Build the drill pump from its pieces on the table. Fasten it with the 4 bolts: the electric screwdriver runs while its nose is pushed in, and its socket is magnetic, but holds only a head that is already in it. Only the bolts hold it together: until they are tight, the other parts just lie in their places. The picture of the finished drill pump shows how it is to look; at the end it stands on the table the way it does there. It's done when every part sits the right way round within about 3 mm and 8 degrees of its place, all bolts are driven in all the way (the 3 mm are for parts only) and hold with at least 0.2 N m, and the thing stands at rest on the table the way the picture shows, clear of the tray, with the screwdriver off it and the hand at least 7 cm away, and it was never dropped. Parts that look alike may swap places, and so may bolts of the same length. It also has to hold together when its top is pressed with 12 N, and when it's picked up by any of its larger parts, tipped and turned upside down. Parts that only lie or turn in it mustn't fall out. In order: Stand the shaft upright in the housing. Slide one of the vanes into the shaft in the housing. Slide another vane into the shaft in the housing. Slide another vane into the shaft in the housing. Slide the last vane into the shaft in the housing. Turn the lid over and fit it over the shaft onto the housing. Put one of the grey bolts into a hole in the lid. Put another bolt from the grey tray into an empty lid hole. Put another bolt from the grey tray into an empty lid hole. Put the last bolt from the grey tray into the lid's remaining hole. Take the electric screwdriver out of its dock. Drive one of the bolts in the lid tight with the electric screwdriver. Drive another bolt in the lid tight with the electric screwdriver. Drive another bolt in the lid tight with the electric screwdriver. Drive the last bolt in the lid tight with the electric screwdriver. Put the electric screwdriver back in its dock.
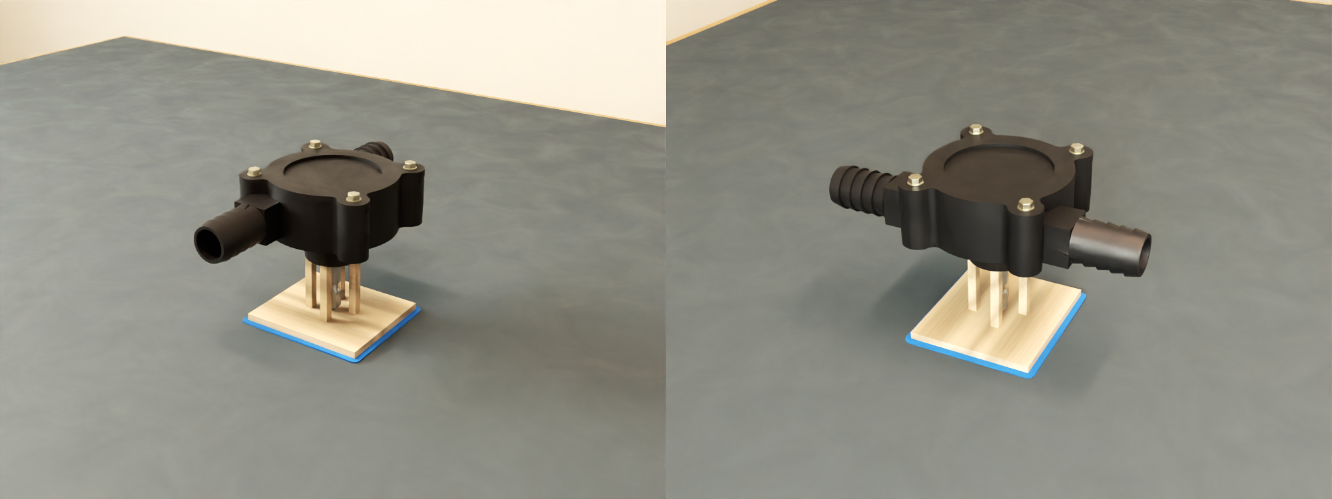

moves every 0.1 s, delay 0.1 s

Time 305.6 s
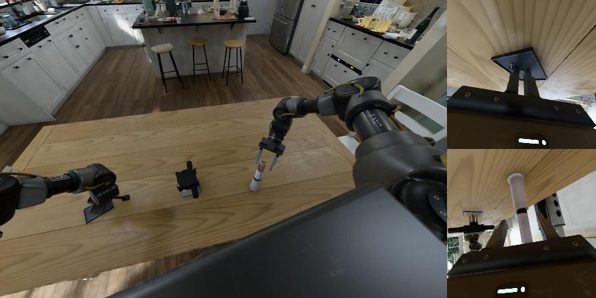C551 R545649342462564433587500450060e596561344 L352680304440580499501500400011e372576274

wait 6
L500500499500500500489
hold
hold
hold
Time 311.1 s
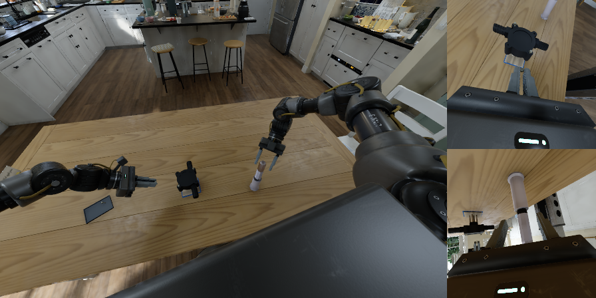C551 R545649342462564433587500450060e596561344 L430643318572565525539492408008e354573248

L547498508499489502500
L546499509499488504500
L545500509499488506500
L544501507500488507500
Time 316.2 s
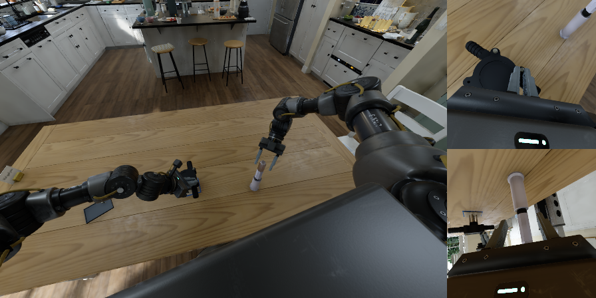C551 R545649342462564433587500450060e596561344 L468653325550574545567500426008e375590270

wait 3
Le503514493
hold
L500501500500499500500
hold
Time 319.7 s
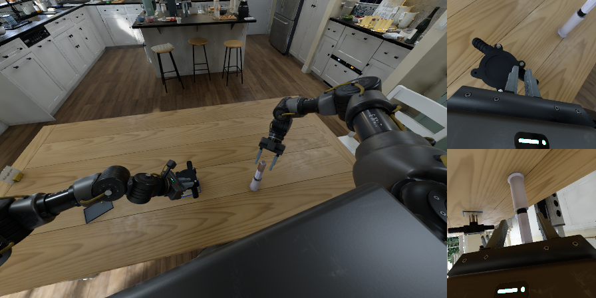C551 R545649342462564433587500450060e596561344 L464649322549574545568500426014e371590265

L489496499495495499500
L480493498491491497500
L471490497488486496500
L460487496484481496500
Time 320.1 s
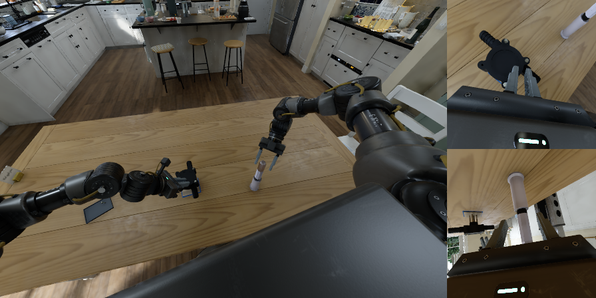C551 R545649342462564433587500450060e596561344 L458647321547577543574492433014e369588265

L454487495482478495500
L450487495480475495500
L450490494480474496500
L449492496481473497500e484474488
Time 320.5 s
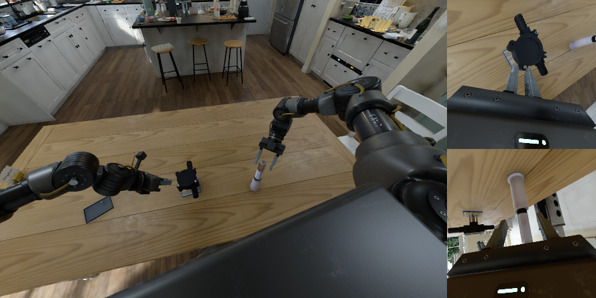C551 R545649342462564433587500450060e596561344 L439642319540584537590473465014e361578260

L448495496482473497500
L448498496482472497500
L448501495483471498500
L448505495484471499500
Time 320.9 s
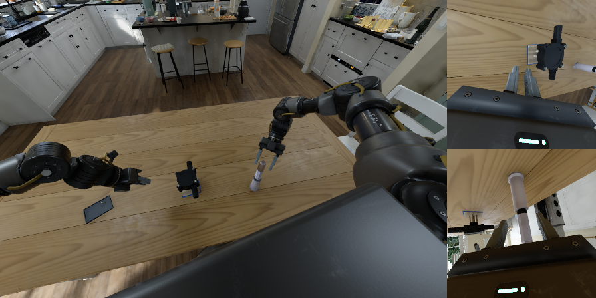C551 R545649342462564433587500450060e596561344 L418640317532591528593465509014e355569254

L448509494484471500500
L449513495485470501500
L449517495486470501500
L449521495487470502500
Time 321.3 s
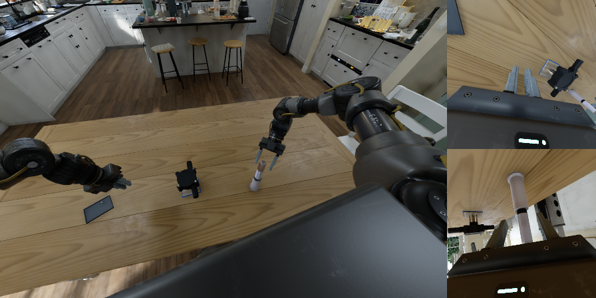C551 R545649342462564433587500450060e596561344 L397644314522596519579471554014e353567250

L449525495488470503500
L449529494489470504500e502505502
L449531494490469504500
L450532495491469505500
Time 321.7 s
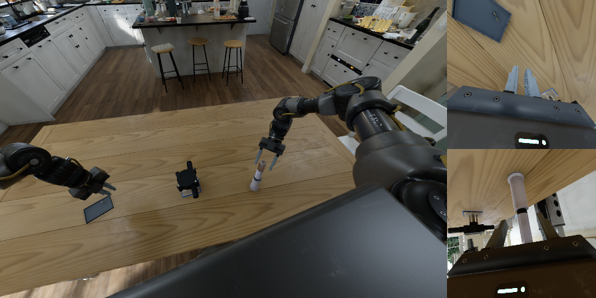C551 R545649342462564433587500450060e596561344 L377655312513599510549485586014e353568249

L452533495492471506500
L458530496493475506500
L465526497495479505500
L476522498497485504500
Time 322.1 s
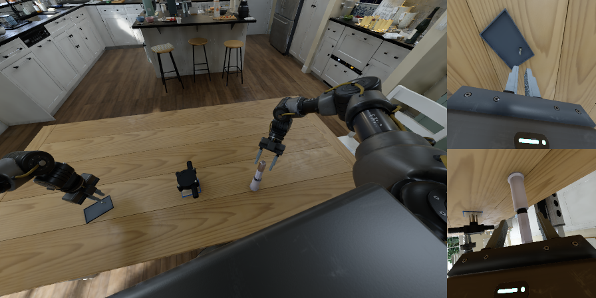C551 R545649342462564433587500450060e596561344 L358667310504600502513498599014e356573253

L485520499498491503500
L493517500
L498514500500499501500
hold
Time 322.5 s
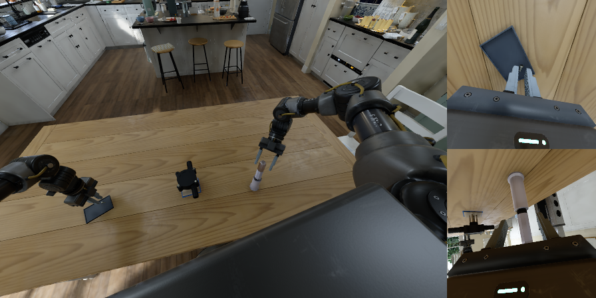C551 R545649342462564433587500450060e596561344 L353676309501600499501501600014e359578256

hold
hold
L500500500
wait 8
L501503500
L501505499
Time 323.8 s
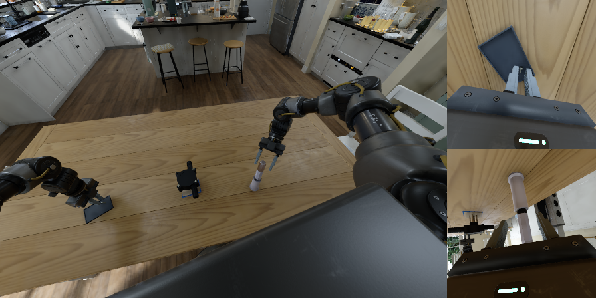C551 R545649342462564433587500450060e596561344 L353676309501600500502500600014e360579256

L502506499
L501505499
L501504500
L500504500
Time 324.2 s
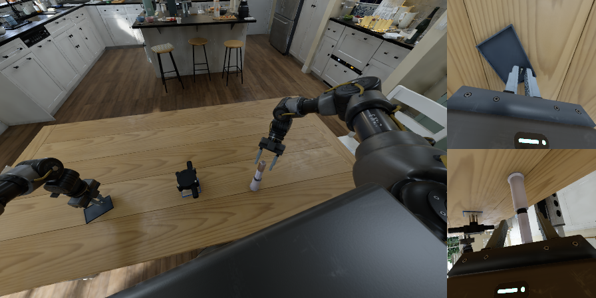C551 R545649342462564433587500450060e596561344 L353678309501600500502500600014e360580257

L500504500
L500504500
L500503500
L500503500
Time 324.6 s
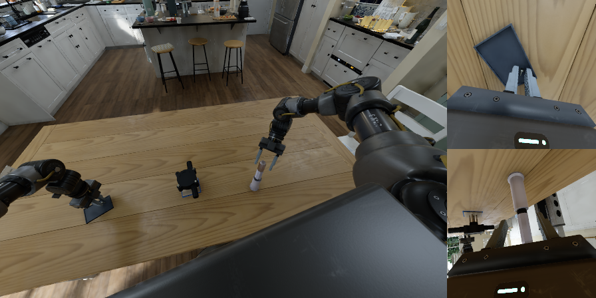C551 R545649342462564433587500450060e596561344 L353680309501600500502500600014e361581257

L500503500
L500503500
L500502500
L500502500
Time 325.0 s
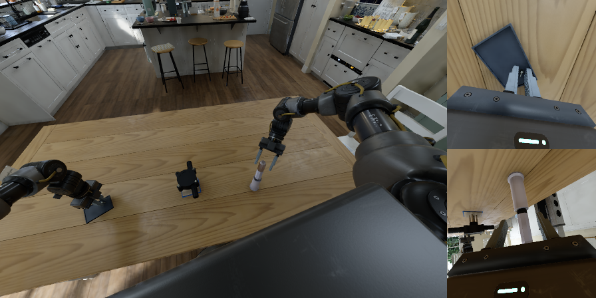C551 R545649342462564433587500450060e596561344 L353681309501600500501500600014e361582257

hold
L500500500
hold
hold
hold
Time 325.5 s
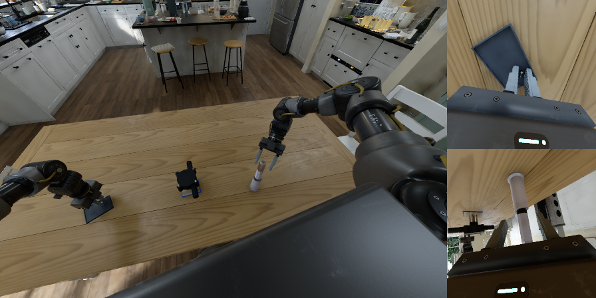C551 R545649342462564433587500450060e596561344 L353681309501600500502500600014e361582257

hold
hold
L500500500500500500486
hold
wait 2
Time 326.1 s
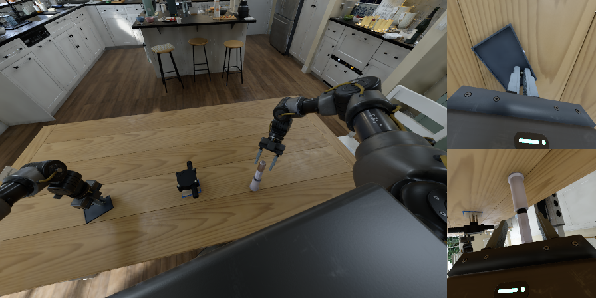C551 R545649342462564433587500450060e596561344 L353681309501600500501500600009e361582257

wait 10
L500498500
L500495500
L500493500500498500500
L500493499500496500500
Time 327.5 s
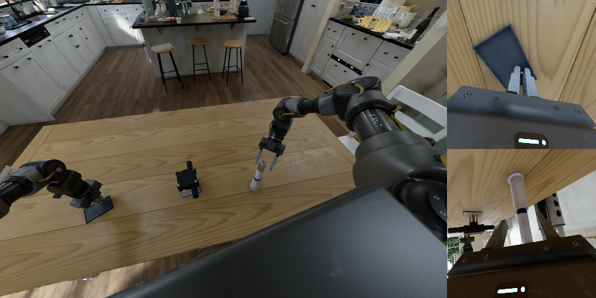C551 R545649342462564433587500450060e596561344 L353680309501600500501500600008e361581257

L500495499500490500500
L501498499500483500500
L502500498500473500500
L503500497500464500500
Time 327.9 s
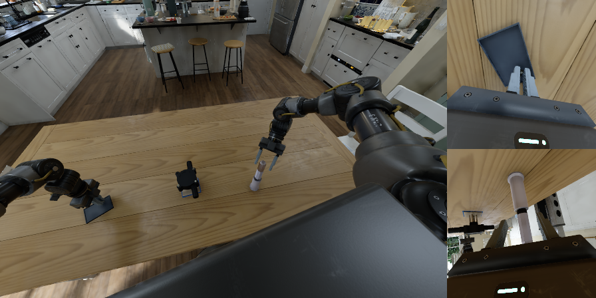C551 R545649342462564433587500450060e596561344 L354679309501600500483500599008e360581256

L503500497500459500500
L503500497500456500500
L503502497500460500500
L502503498500468500500
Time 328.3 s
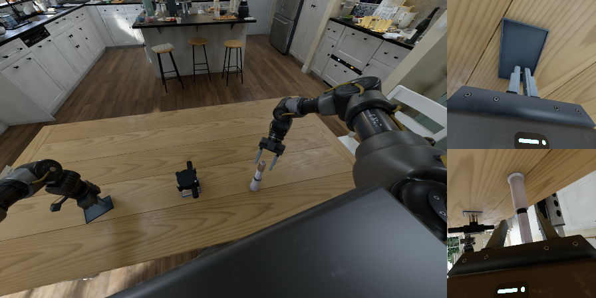C551 R545649342462564433587500450060e596561344 L355679308500600500432500573008e360584254

L502504498500478500500
L501504499500487500500
L501503499500494500500
L500501500
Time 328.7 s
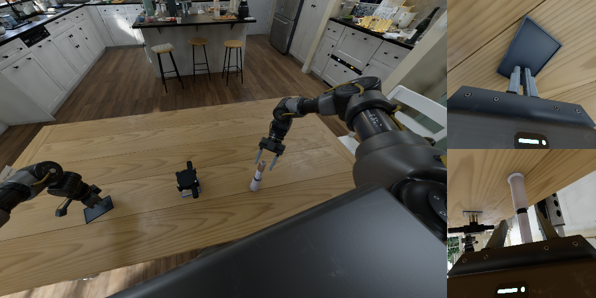C551 R545649342462564433587500450060e596561344 L355680307500600500414500552008e361587253

hold
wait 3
L500501500
L500502501
L500503500
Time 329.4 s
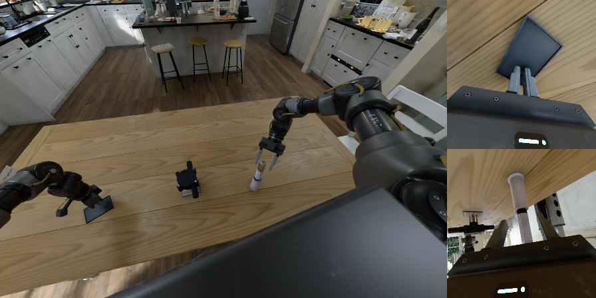C551 R545649342462564433587500450060e596561344 L355681307500600500414500551008e361587253

L500502500
hold
hold
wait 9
L500500500500500500515
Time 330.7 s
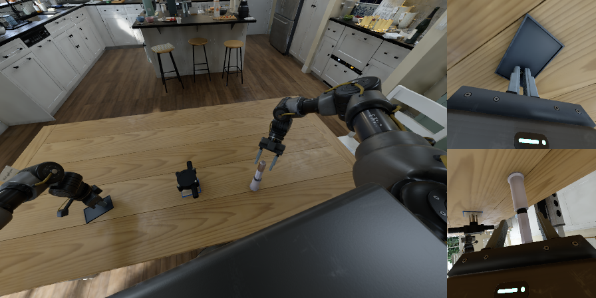C551 R545649342462564433587500450060e596561344 L355681307500600500414500551008e361587253

L500500500500500500507
hold
hold
hold
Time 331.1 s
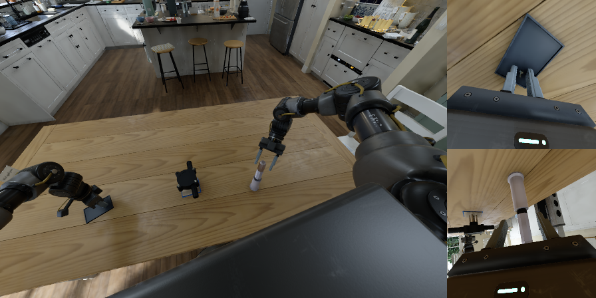C551 R545649342462564433587500450060e596561344 L355681308500600500414500551015e361587253

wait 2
L501496500
L501491500
L500487500
L499488500
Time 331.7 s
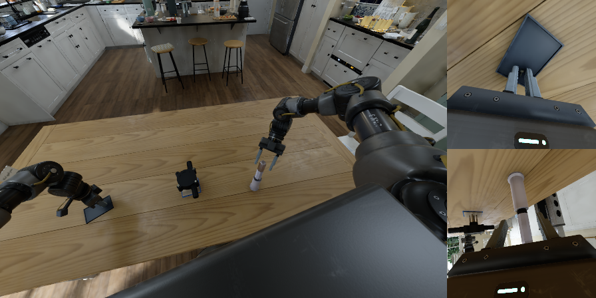C551 R545649342462564433587500450060e596561344 L356680308500600500414500551015e361587253

L499492499
hold
L500499500
hold
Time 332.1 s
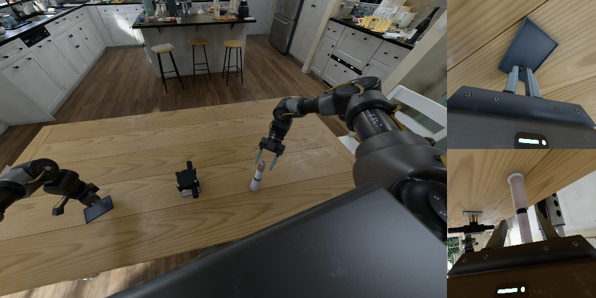C551 R545649342462564433587500450060e596561344 L355676308500600500414500551015e360585252

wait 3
L500500500501500499500
L500500500503500498500
L500500499506500497500
L501499499511500493500
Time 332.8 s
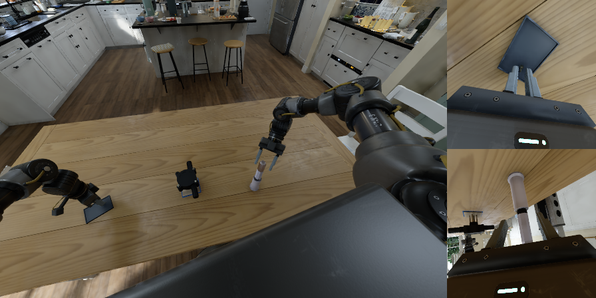C551 R545649342462564433587500450060e596561344 L355676308501600502414500551015e359585251

L500498499516499490500
L500498499522500486500
L500497499526500484500
L500497500529500483500
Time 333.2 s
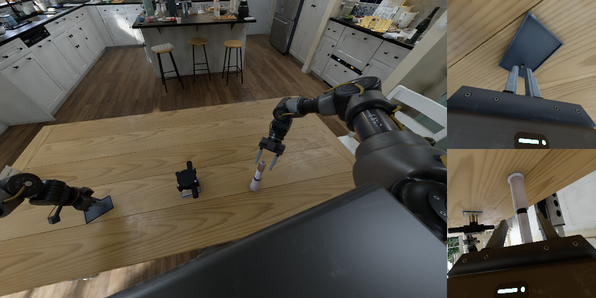C551 R545649342462564433587500450060e596561344 L356676308514597522414501551015e354586236

L499496501528500483500
L499496500525500485500
L499496499521500488500
L499498499514500492500
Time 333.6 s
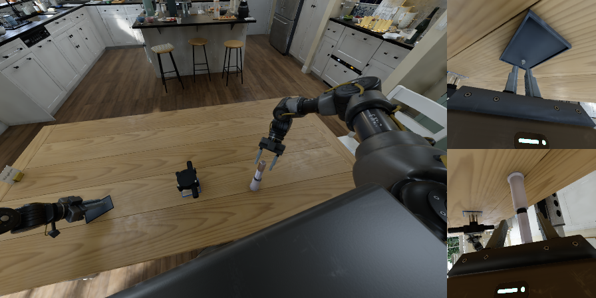C551 R545649342462564433587500450060e596561344 L355675308533577555414501551015e352590219

L500499500509500495500
hold
hold
hold
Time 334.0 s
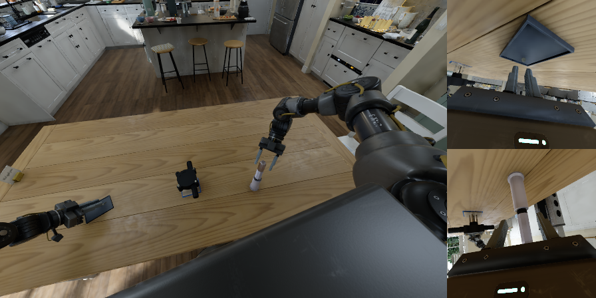C551 R545649342462564433587500450060e596561344 L355674308539565565414500551015e354593214

L500500499
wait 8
L500502501
L501503501500500499500
L501504502
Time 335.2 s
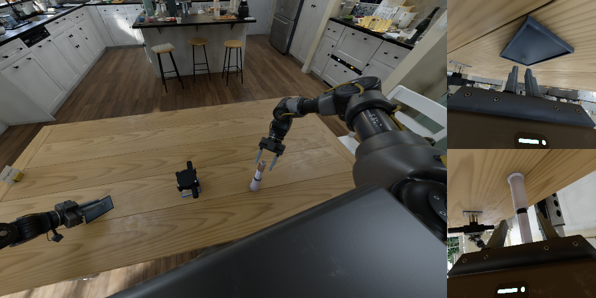C551 R545649342462564433587500450060e596561344 L355674308539565565414500551015e354593215

L501505502
L501505502
L501504501
L501504501
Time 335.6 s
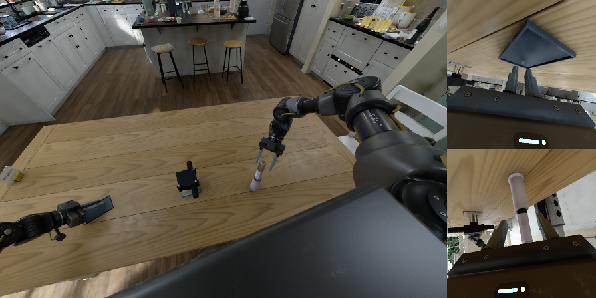C551 R545649342462564433587500450060e596561344 L356676308539565565414501551015e355595216

L501505500
L500505500
L500505500
L500504500
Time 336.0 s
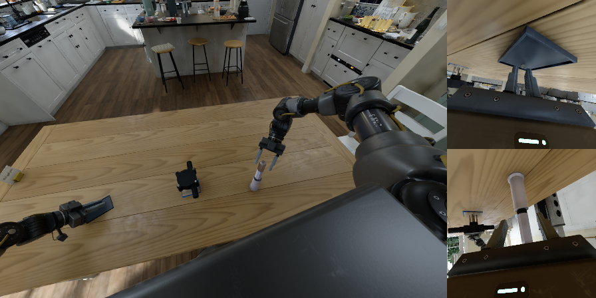C551 R545649342462564433587500450060e596561344 L356678308539565565414501551015e355596217

L500503500
L500503500
L500503500
L500500500
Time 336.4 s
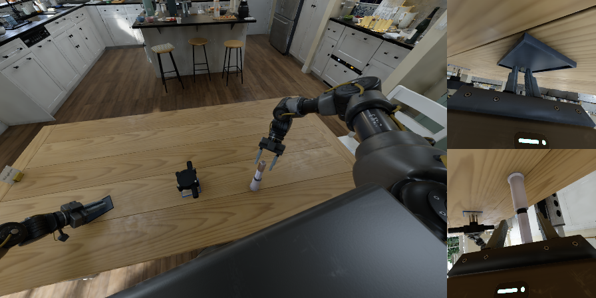C551 R545649342462564433587500450060e596561344 L356679309539565565414501551015e356597218

hold
hold
hold
hold
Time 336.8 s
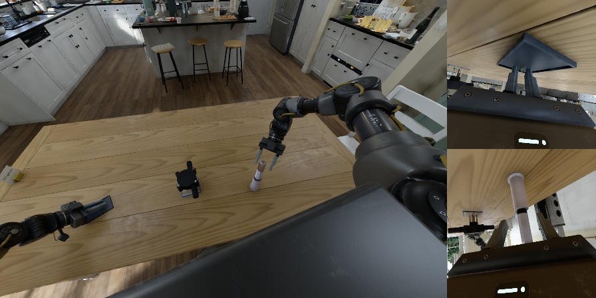C551 R545649342462564433587500450060e596561344 L356679309539565565414501551015e356597218

hold
hold
hold
hold
hold
hold
L500500500500500500485
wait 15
L501498500
L500493500
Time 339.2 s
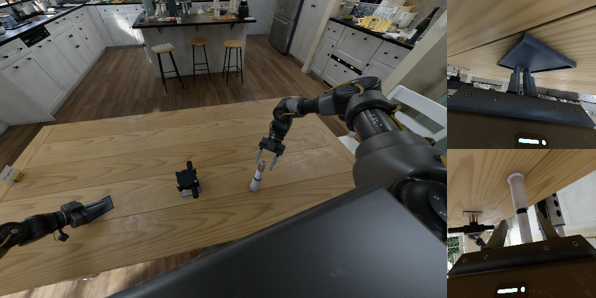C551 R545649342462564433587500450060e596561344 L356679309539565565414501551008e356597218

L501486500500501501500
L502479500501502502500
L506477500502505504500
L512482503504511508500
